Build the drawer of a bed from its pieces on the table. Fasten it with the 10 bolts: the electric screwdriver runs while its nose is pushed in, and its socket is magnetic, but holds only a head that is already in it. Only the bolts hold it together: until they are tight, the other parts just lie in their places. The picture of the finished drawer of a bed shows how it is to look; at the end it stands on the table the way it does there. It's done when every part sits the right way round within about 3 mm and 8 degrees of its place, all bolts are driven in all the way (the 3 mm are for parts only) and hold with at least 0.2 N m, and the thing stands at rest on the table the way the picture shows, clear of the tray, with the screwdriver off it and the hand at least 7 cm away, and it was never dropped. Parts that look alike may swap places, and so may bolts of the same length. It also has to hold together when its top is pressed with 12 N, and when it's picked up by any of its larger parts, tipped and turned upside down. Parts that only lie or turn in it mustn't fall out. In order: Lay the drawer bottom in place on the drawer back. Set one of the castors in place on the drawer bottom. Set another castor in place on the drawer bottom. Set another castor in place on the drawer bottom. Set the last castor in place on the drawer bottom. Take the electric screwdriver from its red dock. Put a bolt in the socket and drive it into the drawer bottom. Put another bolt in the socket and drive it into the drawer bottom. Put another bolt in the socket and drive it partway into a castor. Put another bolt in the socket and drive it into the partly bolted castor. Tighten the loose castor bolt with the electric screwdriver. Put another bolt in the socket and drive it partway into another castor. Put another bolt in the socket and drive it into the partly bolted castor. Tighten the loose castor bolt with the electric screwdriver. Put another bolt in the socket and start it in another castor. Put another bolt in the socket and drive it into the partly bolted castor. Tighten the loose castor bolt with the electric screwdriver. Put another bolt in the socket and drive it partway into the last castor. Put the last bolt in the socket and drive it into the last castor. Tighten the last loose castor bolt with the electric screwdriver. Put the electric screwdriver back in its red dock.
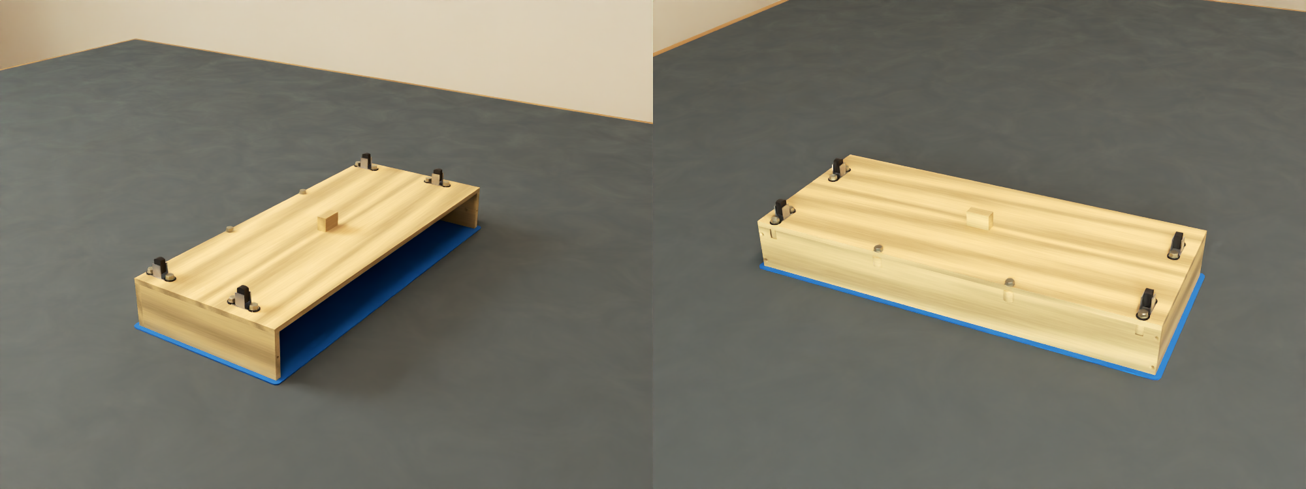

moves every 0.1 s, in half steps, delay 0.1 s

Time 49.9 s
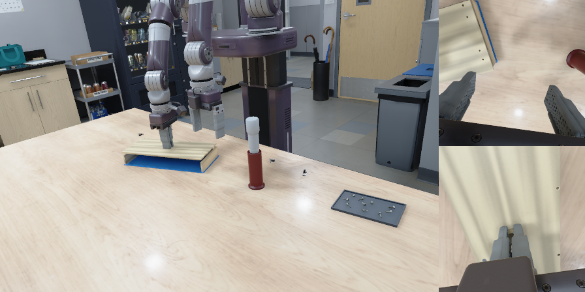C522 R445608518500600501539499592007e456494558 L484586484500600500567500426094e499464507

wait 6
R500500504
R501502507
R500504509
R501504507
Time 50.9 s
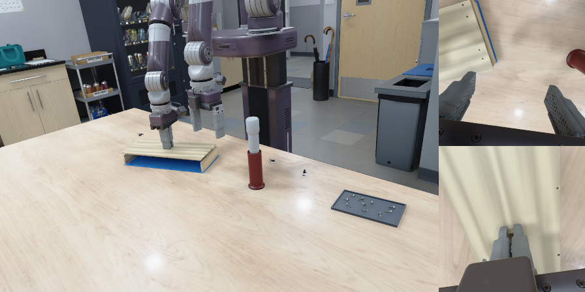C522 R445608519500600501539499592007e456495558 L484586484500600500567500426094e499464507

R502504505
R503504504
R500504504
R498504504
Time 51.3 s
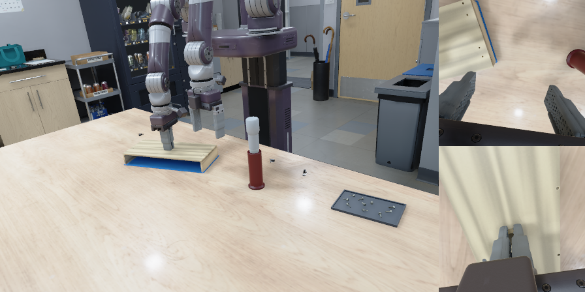C522 R445610519500600501539499592007e456496558 L484586484500600500567500426094e499464507

R498504504
R501498503500500500500
hold
hold
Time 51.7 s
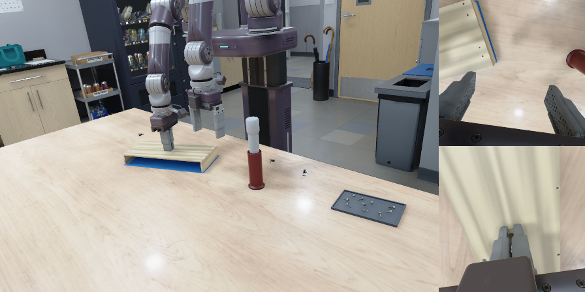C522 R445611519500600501539499592007e456496558 L484586484500600500567500426094e499464507

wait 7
R498498504
hold
R499496502
hold
hold
R499498502
hold
hold
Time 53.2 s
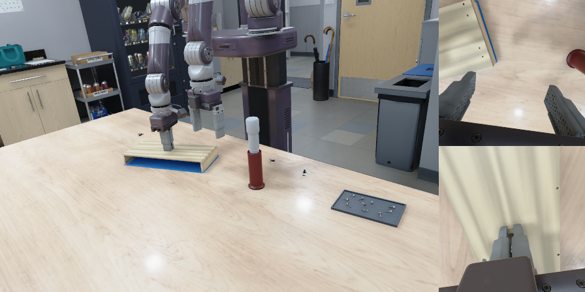C522 R445610519500600501539499592007e455496558 L484586484500600500567500426094e499464507

hold
hold
hold
hold
hold
hold
R502498501
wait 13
R501498503500498500517
hold
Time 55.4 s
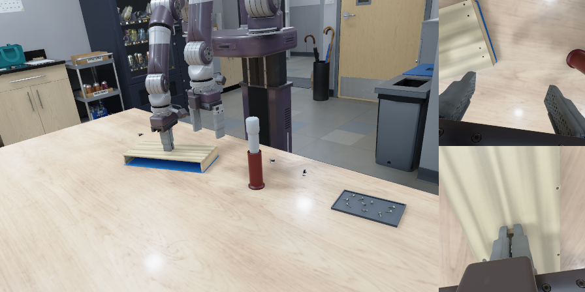C522 R445610519500600501539499592007e456496558 L484586484500600500567500426094e499464507

hold
hold
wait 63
R499496502 L503498504500498500460
R499490502 L513500506500496500460
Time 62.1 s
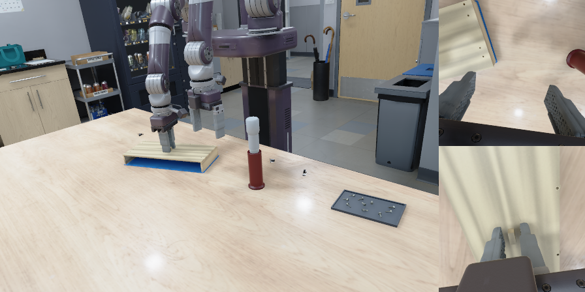C522 R445610519500600501538499592024e456496558 L484586484500600500567500426094e499464507

R499482502 L527504508500492500460
R499468502 L545510512500484500479
R498456504 L561514516501478498500
R498452504 L576518518501472498500
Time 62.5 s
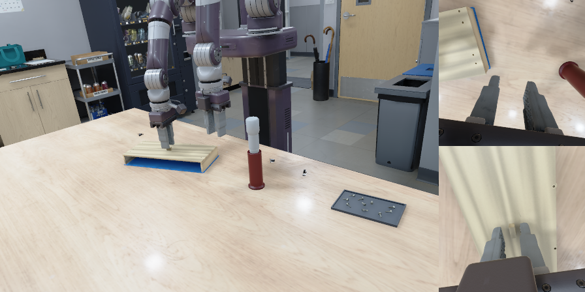C522 R445605519500600501538499592024e456493558 L491588486501600501574500432034e502464505

R500458504 L584520520501466498500
R501468503 L589520522501462498500
R501480503 L593522524500460500500
L591524523498458499500
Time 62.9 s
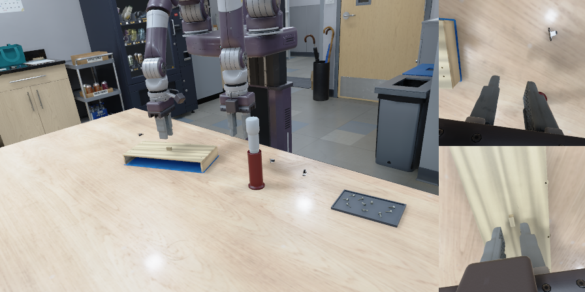C522 R445598519500600501538499592024e456485559 L510593490501600502589500454034e512466500

L585524520498460499500
R499498502 L573520519497464501500
L560514517497470501500
L541510513498480499500
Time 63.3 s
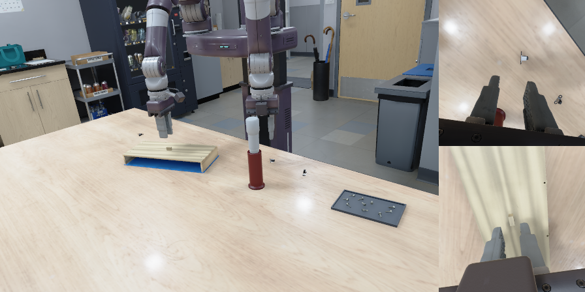C522 R445597519500600501538499592024e456484559 L527598494499600501598501481034e527471496

L523506508499488497500
L508502506
L503498504
hold
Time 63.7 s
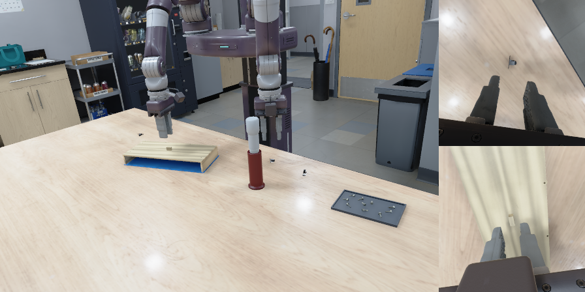C522 R444597519500600501538499592024e456484559 L532599495500600501599500489034e532472495

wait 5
R501498503
hold
hold
hold
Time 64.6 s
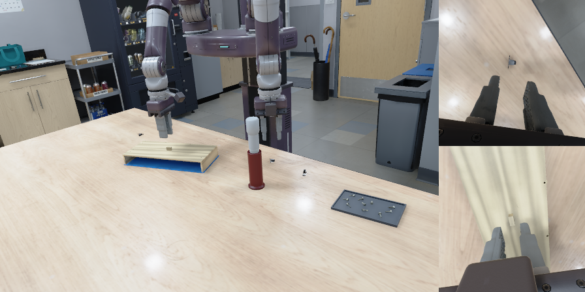C522 R445597519500600501538499592024e456484559 L532599495500600501599500489034e532472495

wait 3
L499498502500506500500
L496500503500514500500
L496500505499526502500
L497498505499540502500
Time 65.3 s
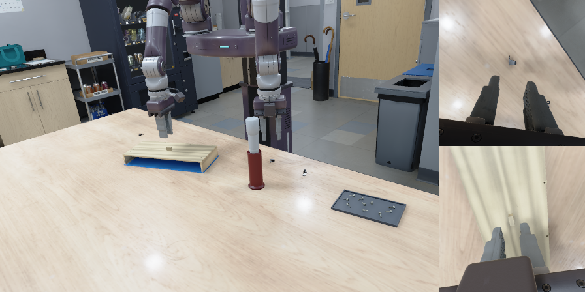C522 R445597519500600501538499592024e456484559 L532600495500600501598500481034e531472495

L497500505500552500500
L496502505500560500500
L494502504500564500500
L494500504498564499500
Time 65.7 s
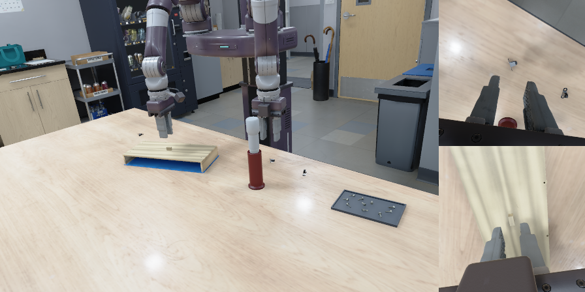C522 R445597519500600501538499592024e456484559 L531600496500600501582501443034e531473495

L495500506498564499500
L495500506500562500500
L496502505500560500500
L496502505499560502500
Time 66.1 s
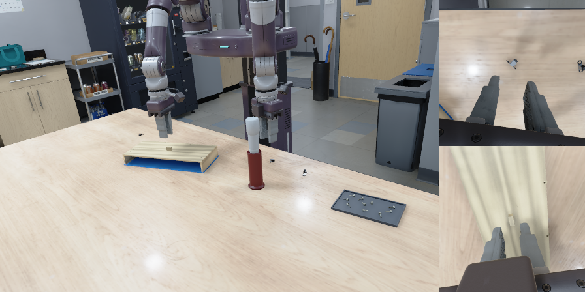C522 R445597519500600501538499592024e456484559 L529601496500600500547500412034e529474495

L496506505499558502500
L496510505500556500500
L496520505500542500500
L496532505500528500500
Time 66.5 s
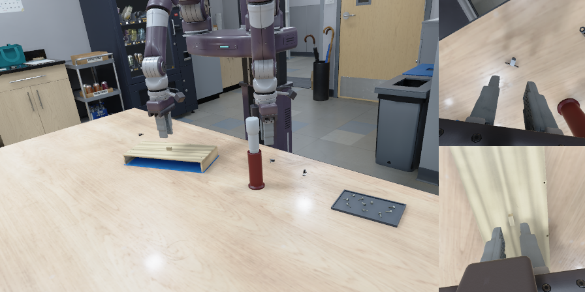C522 R445597519500600501538499592024e456484559 L528603497500600500505500400034e529475495

L495538506500514500500
L493538506
L496530505
L498516504498500499500
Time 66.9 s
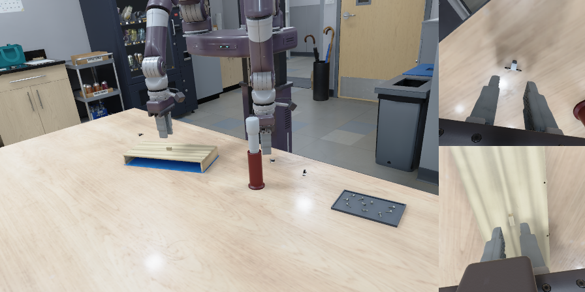C522 R445597519500600501538499592024e456484559 L527612498500600501496501400034e527484494

L500506504
hold
hold
hold
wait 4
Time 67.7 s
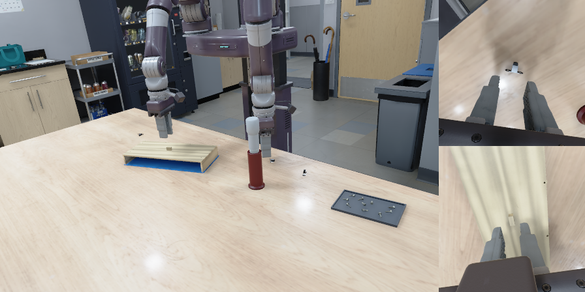C522 R445597519500600501538499592024e456484559 L527613498500600500496500400034e526487493

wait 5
L502504501
L502510501500502500500
L504516502
L505520503
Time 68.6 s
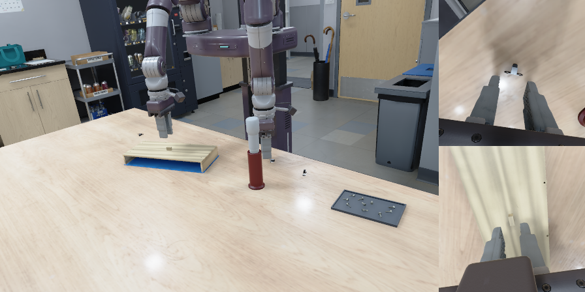C522 R445597519500600501538499592024e456484559 L527615498500600501495501400034e527488493

L504518502
L501514503
L499510502
L499508502
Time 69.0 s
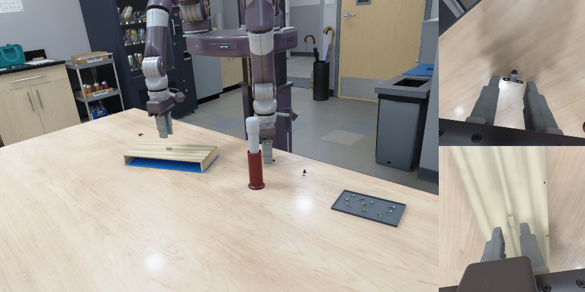C522 R445597519500600501538499592024e456484559 L528620498500600501495501400034e527492492

hold
hold
hold
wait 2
L499498502500500500496
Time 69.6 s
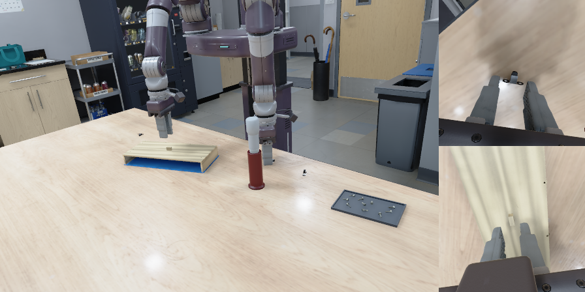C522 R445597519500600501538499592024e456484559 L528620498500600500495500400034e527494492

hold
L501498503498500499496
L501498503
L499498502500500500496
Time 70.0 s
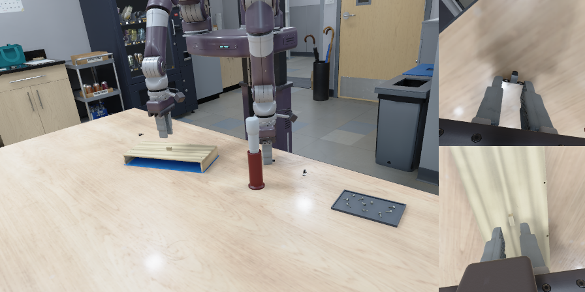C522 R445597519500600501538499592024e456484559 L528620498500600500495500400027e527494492

hold
L501498503499500502496
hold
hold
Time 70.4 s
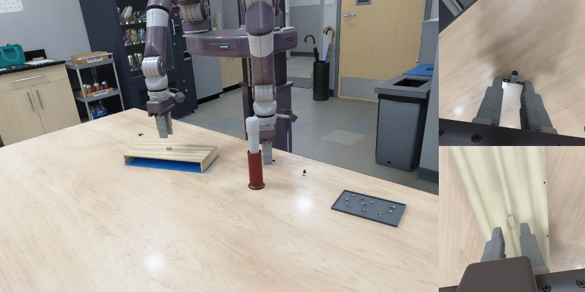C522 R445597519500600501538499592024e456484559 L528620498500600500495500400026e527494492

hold
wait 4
R501498503499500502493
R497496505500498500500 L499494502
R495494511501490498500 L501486503
